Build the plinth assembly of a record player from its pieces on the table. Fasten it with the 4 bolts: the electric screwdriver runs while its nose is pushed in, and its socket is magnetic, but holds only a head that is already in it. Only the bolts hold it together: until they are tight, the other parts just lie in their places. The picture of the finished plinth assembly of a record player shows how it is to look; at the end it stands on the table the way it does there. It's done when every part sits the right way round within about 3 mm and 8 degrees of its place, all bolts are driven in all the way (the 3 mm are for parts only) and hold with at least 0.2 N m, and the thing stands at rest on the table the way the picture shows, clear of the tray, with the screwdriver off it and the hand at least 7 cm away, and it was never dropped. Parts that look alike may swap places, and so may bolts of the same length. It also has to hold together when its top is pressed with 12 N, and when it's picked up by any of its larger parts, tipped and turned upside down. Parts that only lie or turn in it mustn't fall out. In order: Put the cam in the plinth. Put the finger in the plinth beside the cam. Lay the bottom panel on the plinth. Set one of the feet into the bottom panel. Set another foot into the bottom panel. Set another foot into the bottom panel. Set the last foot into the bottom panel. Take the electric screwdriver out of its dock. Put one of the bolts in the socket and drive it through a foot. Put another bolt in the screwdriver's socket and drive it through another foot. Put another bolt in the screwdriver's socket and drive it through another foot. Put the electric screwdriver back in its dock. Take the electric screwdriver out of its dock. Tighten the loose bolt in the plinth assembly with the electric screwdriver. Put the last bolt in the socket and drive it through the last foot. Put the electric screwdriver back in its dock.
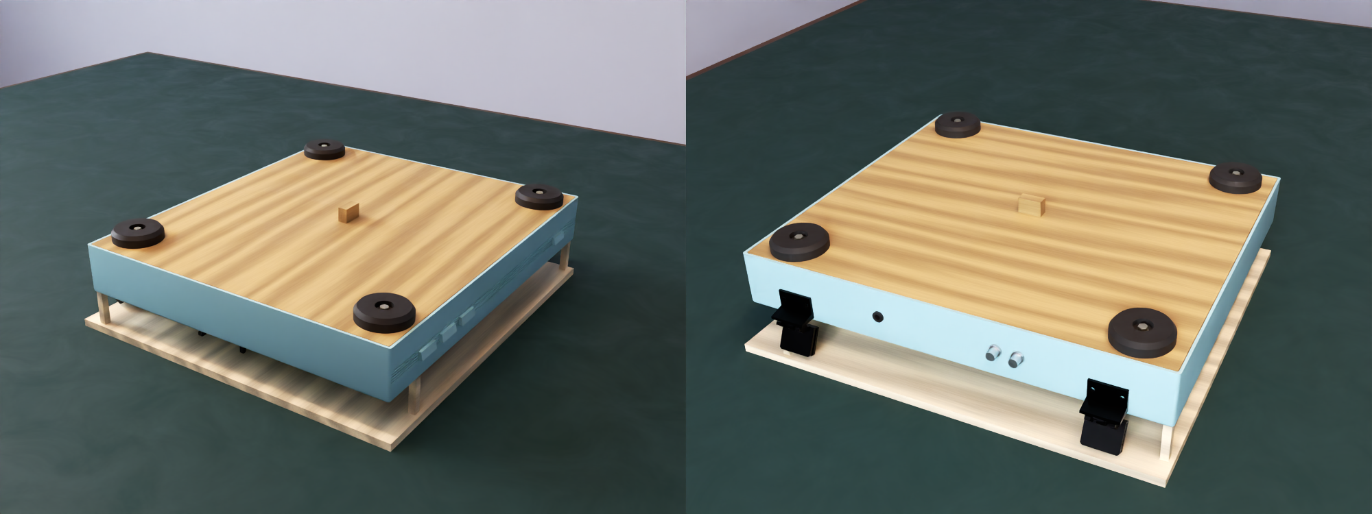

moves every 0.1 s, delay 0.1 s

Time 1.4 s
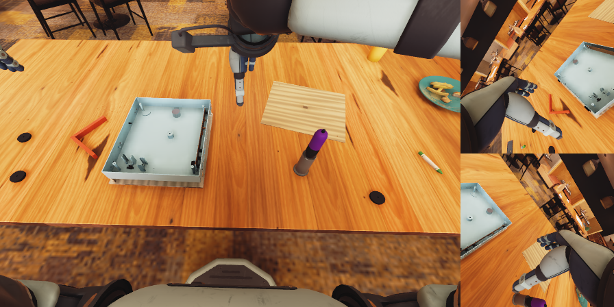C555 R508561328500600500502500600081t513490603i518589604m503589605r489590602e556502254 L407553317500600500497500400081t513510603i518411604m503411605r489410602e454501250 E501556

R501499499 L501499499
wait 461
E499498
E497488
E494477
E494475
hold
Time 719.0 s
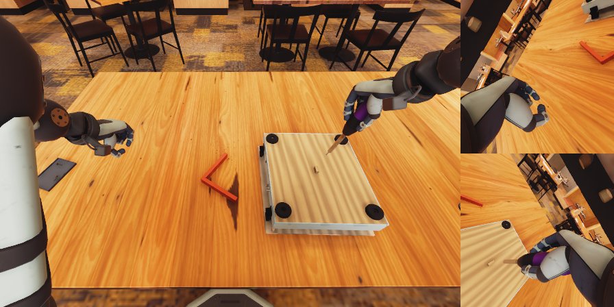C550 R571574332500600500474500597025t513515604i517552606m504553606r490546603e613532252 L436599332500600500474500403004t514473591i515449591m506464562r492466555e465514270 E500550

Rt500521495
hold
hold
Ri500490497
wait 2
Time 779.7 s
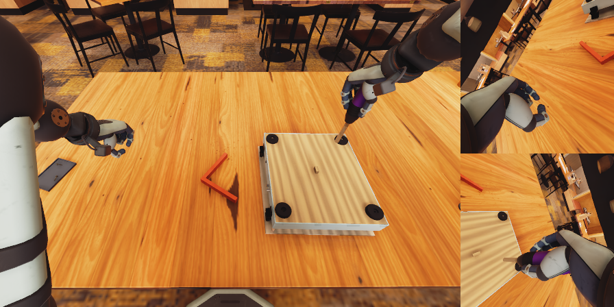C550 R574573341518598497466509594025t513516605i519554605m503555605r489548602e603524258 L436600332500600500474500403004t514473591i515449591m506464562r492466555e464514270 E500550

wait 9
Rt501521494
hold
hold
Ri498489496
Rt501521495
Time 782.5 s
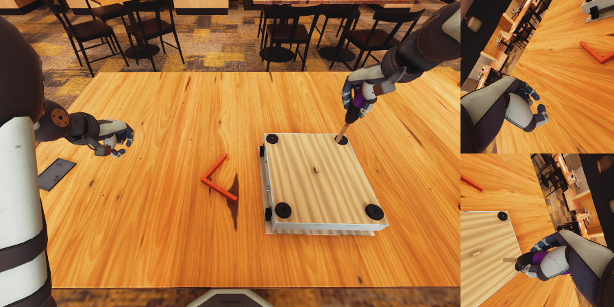C550 R574573341518598497466509594025t513516605i518554605m504555605r489548602e603524258 L436600332500600500474500403004t514473591i515449591m506464562r492466555e464514270 E500550

hold
hold
hold
Rt500521495
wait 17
Rt499521495
hold
hold
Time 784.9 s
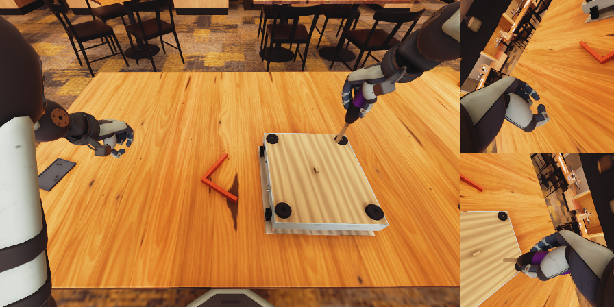C550 R574573341518598497466509594025t513516605i518554605m503555605r489548602e603524258 L436600332500600500474500403004t514473591i515449591m506464562r492466555e464514270 E500550

hold
Rt501521494
hold
hold
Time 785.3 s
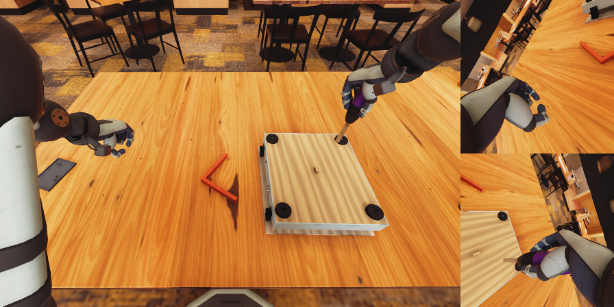C550 R574573341518598497466509594025t512516605i518554605m503555605r489548602e603524258 L436600332500600500474500403004t514473591i515449591m506464562r492466555e464514270 E500550

hold
Rt500521495
hold
hold
hold
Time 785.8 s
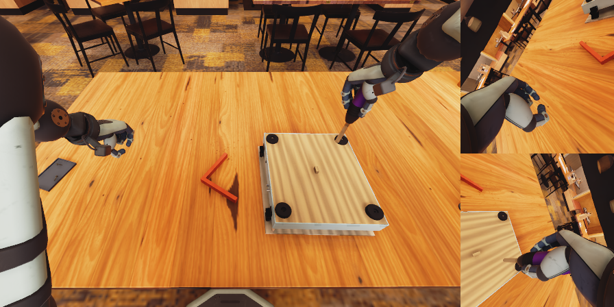C550 R574573341518598497466509594025t513516605i518554605m503555605r489548602e603524258 L436600332500600500474500403004t514473591i515449591m506464562r492466555e464514270 E500550

B499502500
B494510500
B485522500
B476535501
Rt501521495 B470543501
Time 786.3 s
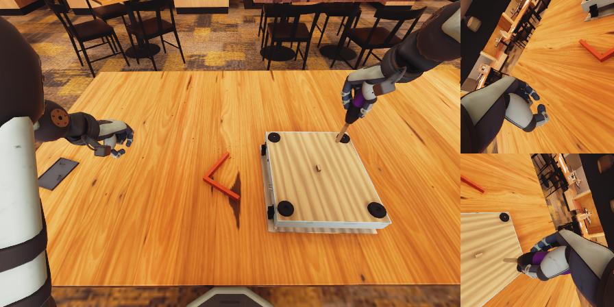C550 R573573340517598496466509593025t512516605i518554605m503555605r489548602e600523257 L435600332499600499474499403004t514473591i515449591m506464562r492466555e462514269 E500550

B469545501
B471542501
B477534500
B486522500
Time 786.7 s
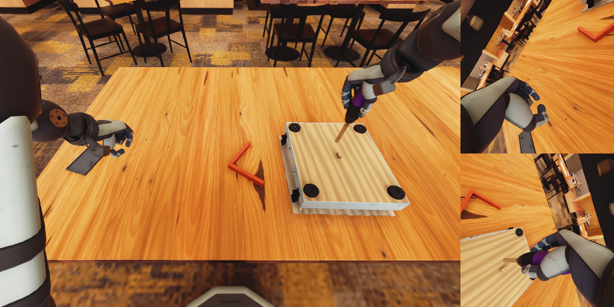C550 R574572341518598497466509594025t513516605i518554605m503555605r489548602e604524259 L436600332500600500474500403004t514473591i515449591m506464562r492466555e466514271 E500550

hold
hold
hold
Rm500489495
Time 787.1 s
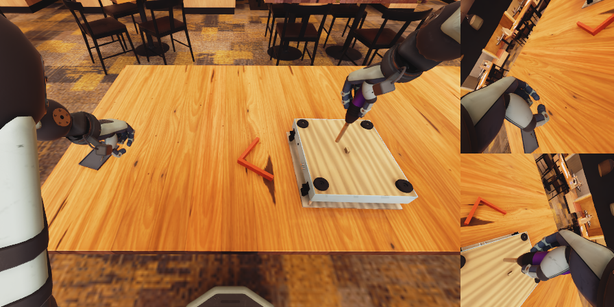C550 R574573341518598497466509594025t513516605i518554605m503555605r489548602e603524259 L437600333500600500474500403004t514473591i515449591m506464562r492466555e465514271 E500550

hold
hold
hold
hold
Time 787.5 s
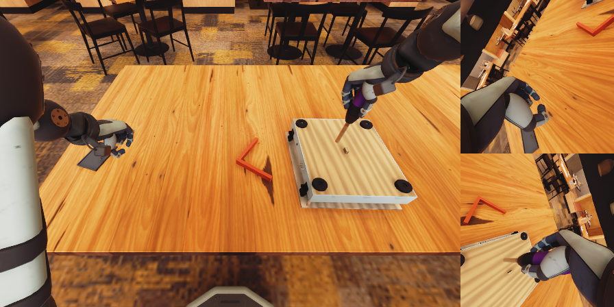C550 R574572341518598497466509594025t513516605i518554605m502554605r489548602e603524259 L436600332500600500474500403004t514473591i515449591m506464562r492466555e465514270 E500550

hold
hold
hold
Rt500521495
